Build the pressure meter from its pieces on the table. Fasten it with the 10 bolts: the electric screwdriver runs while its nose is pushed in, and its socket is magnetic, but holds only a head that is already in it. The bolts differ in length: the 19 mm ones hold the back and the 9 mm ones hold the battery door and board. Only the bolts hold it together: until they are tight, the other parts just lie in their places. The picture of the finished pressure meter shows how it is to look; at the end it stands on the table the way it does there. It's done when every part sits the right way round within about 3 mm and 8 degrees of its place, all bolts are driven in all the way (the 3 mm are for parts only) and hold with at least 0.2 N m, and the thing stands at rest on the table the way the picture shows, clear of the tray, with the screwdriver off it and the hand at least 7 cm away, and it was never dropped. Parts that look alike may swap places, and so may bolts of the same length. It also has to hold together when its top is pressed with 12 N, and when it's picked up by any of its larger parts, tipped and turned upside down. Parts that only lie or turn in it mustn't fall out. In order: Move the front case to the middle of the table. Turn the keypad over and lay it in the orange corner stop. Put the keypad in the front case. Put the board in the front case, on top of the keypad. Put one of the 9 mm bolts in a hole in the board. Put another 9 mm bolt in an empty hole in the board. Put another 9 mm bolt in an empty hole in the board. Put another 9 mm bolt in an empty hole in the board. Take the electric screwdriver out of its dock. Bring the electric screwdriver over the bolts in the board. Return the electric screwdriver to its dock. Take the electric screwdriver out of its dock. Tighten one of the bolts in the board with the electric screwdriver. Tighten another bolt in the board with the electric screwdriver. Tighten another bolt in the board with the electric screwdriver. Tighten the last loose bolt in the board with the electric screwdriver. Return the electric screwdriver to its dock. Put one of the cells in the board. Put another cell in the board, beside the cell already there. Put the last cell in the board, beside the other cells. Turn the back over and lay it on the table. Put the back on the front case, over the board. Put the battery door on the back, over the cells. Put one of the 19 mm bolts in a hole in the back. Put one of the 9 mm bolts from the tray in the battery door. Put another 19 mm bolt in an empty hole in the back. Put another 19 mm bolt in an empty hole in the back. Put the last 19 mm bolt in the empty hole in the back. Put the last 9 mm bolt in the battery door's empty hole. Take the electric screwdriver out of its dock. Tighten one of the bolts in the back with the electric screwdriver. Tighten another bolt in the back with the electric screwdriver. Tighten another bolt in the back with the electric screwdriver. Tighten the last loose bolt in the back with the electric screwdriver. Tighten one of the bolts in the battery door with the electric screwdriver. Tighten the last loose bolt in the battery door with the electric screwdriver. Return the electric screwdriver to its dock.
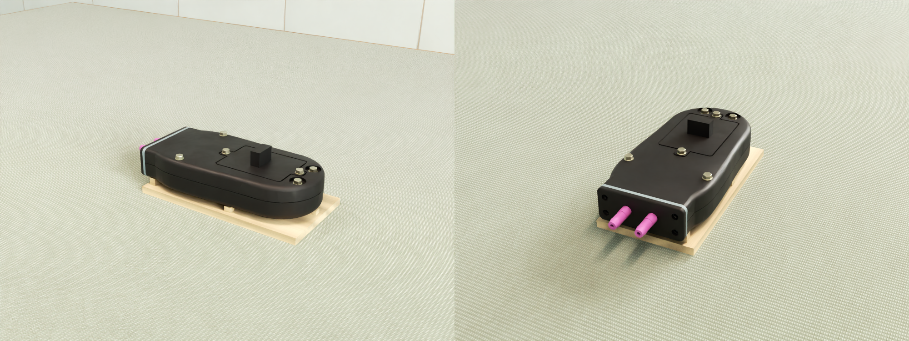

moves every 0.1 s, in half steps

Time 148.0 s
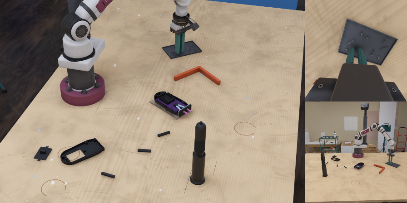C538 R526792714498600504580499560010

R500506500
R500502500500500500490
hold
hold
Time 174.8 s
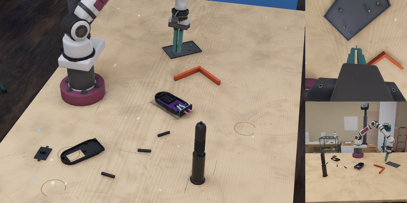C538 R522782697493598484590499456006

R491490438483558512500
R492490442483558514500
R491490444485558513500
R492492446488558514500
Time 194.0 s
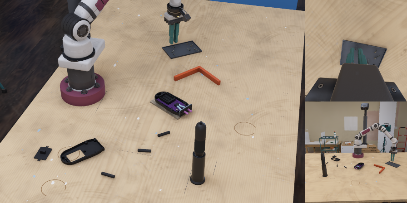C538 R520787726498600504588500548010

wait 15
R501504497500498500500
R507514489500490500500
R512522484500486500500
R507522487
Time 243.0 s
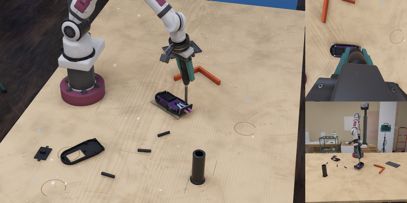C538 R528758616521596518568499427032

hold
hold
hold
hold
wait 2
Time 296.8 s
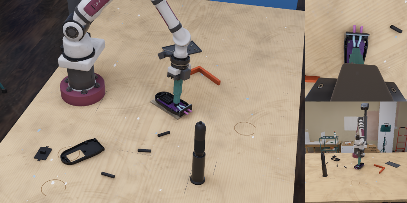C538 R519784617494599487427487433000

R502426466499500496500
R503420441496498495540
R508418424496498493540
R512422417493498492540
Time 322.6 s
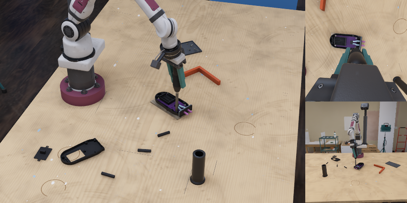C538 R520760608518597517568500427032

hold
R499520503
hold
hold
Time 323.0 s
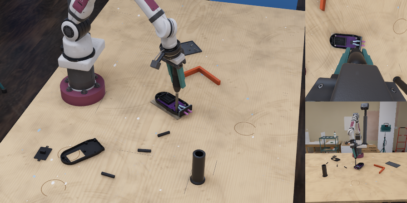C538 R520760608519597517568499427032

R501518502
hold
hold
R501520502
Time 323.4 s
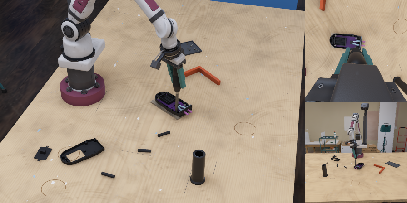C538 R520760608518597517568500427032

hold
hold
R499518503
hold
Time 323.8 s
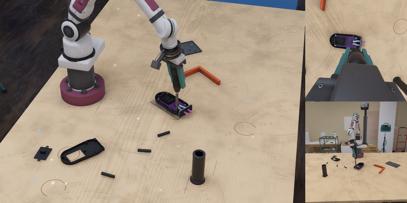C538 R520760608518597517568500427032

hold
hold
hold
hold
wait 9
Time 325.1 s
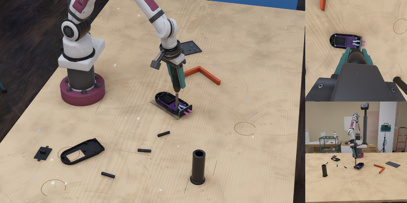C538 R520760608519597517568499427032

hold
hold
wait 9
R500508500
R500496500
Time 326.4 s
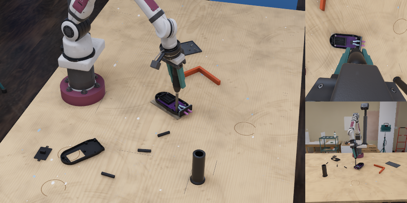C538 R520760608519597517568499427032

R497494509491500497500
R490500522479502494500
R488504529474500491500
R489506531474500491500
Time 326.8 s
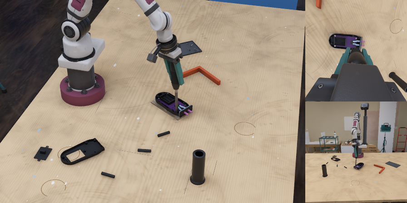C538 R519759612524597503567486427032

R489506526480500496500
R492506521489498497500
R493504517491498497500
R495504516491500497500
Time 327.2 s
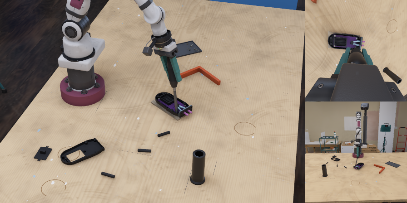C538 R517760616529595489567472431032

R494506514491502497500
R494506514491500497500
R495506516491500497500
R497506516491500497500
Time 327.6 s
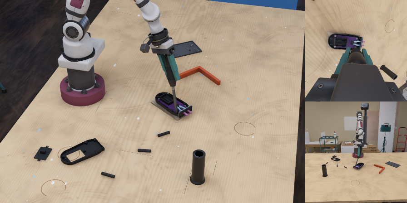C538 R516761619531593480566464434032

R499504511492500496500
hold
R500496500
R499490498
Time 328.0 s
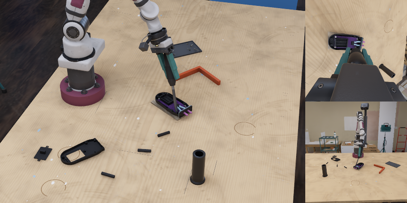C538 R516761620533592477565460435032

R499486496505500503500
R500486494509500503500
R500488492514500504500
R500488494514500504500
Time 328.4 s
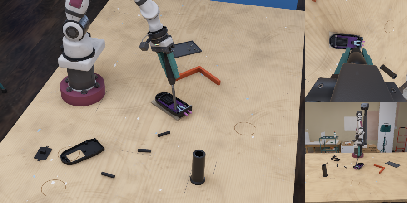C538 R516759619531594483566466433032

R493486504519500507500
R484486517524500509500
R477488528528500510500
R473490535528500510500
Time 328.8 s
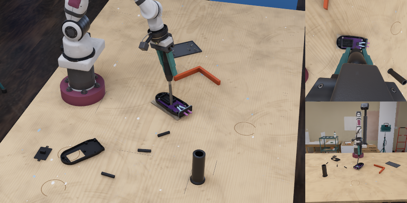C538 R513756622525597498567481428032

R470492532528498510500
R470496526529498512500
R477498520519500509500
R485500513508500504500
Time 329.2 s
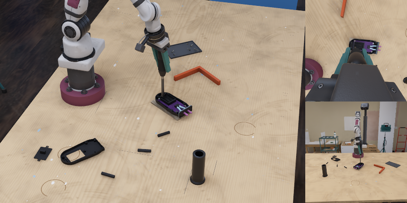C538 R507756627519597516568499427032

R492500507
hold
hold
hold
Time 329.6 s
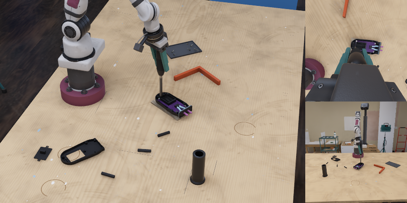C538 R506756628518597517568500427032

hold
hold
hold
hold
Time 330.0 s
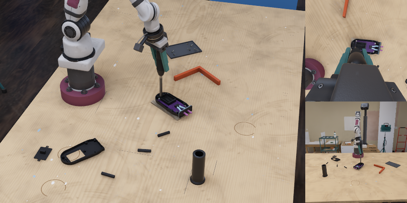C538 R506756628518597517568500427032

hold
hold
hold
hold
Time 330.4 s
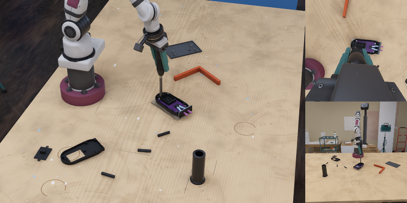C538 R506756628518597517568500427032

hold
hold
hold
hold
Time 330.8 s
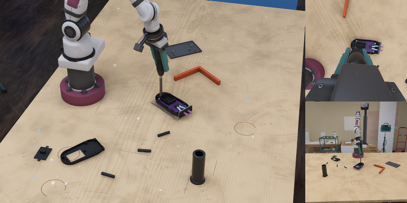C538 R506756628518597517568500427032

hold
hold
hold
hold
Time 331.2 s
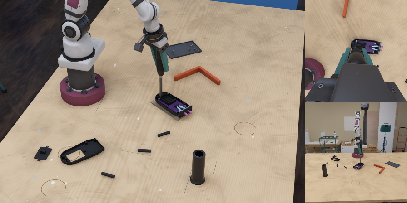C538 R506756628518597517568500427032

hold
hold
hold
hold
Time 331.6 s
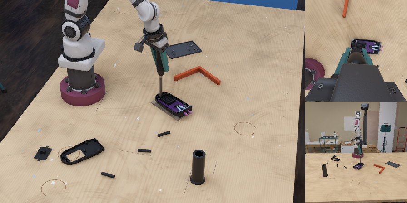C538 R506756628518597517568500427032

hold
hold
hold
hold
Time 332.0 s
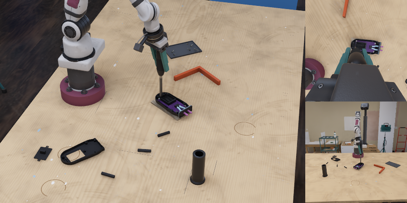C538 R506756628518597517568500427032

hold
hold
hold
hold
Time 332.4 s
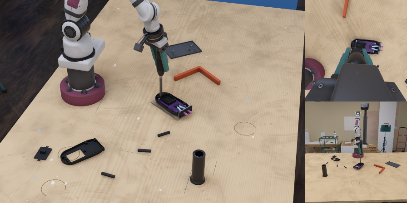C538 R506756628518597517568500427032

hold
hold
hold
hold
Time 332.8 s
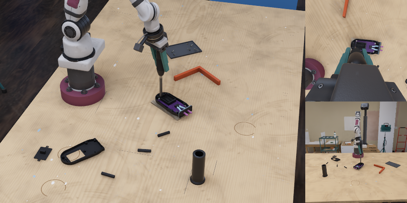C538 R506756628518597517568500427032

hold
hold
hold
hold
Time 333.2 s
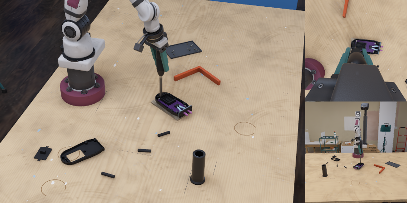C538 R506756628518597517568500427032

hold
hold
hold
hold
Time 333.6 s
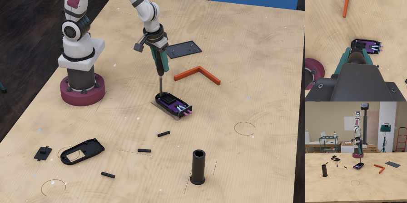C538 R506756628518597517568500427032

hold
hold
hold
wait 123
R497498499
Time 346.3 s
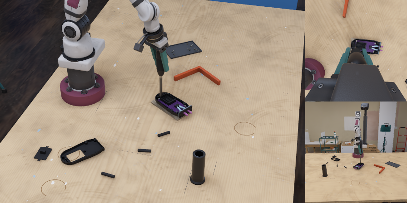C538 R506756628518597517568500427032

R491498490502500499500
R487498485
R488498487
R493498492
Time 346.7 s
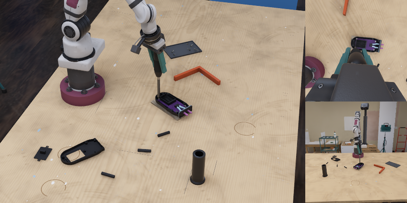C538 R504756626519597518568500427032

R497502497
R500506500
R500506500
R502504499
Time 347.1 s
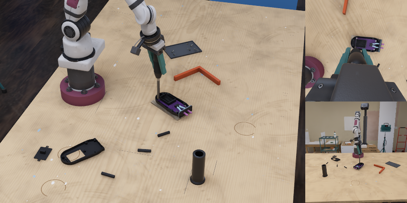C538 R504757626519597517568500427032

R500502500
R500502500
hold
R497500499
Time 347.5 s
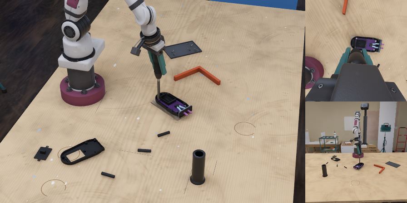C538 R504757626519597517568500427032

R495500497
R496500495
R497502497
R497500497
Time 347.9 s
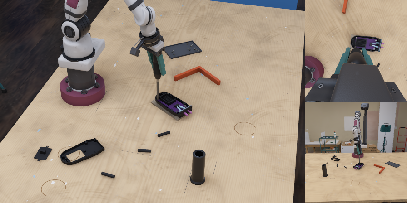C538 R503757625519597518568500427032

R497498499
R500496500
R503496503
R506496505
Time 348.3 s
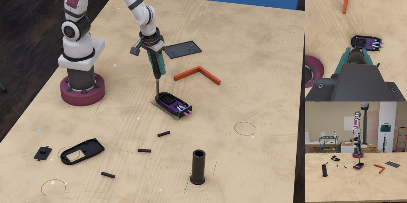C538 R504757625519597517568500427032

R504498505
R501500502
R500502500
R499502498
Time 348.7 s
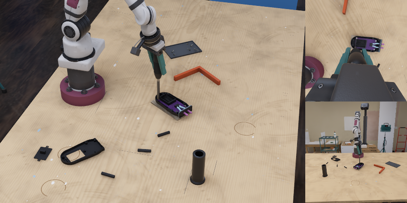C538 R504757625519597517568500427032

hold
R497502499
R497502499
R497504497
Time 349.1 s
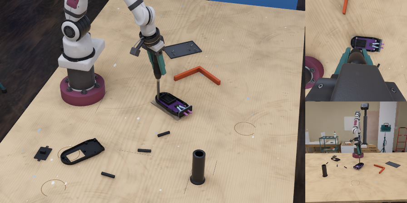C538 R504757625519596518568500427032

hold
R500504500
R503504503
R504504505
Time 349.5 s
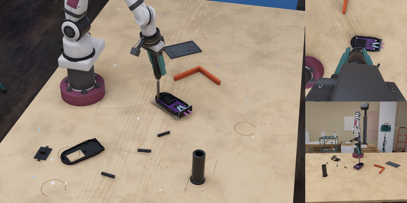C538 R504758625519597517568500427032

R504504505
hold
R501502504
R503500503
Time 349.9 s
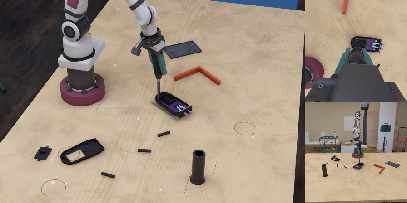C538 R504758626518597517568500427032

hold
R501502502
R500504500
R500508500
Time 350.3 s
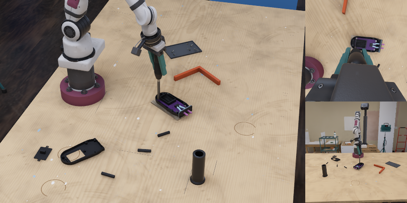C538 R504758626518597517568500427032

R500510500
R498512501
hold
hold
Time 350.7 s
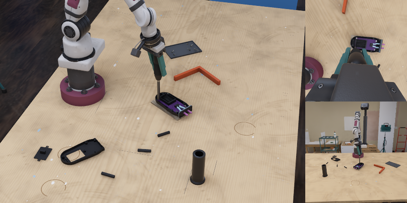C538 R504759626519597517568500427032

hold
hold
hold
hold
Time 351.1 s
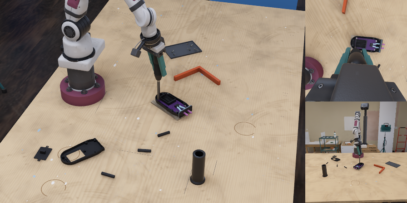C538 R504759626519597517568500427032

hold
hold
R500508500
R500512500
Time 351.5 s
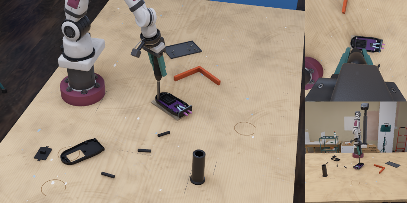C538 R504759626519597517568500427032

R501514502
R501516502
hold
hold
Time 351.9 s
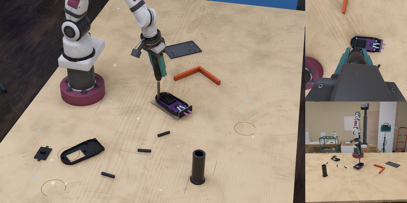C538 R504759626518597517568500427032

hold
hold
hold
hold
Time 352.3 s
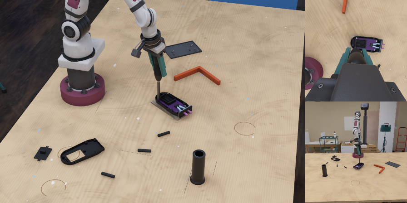C538 R504759626518597517568500427032

R499516503
hold
hold
hold
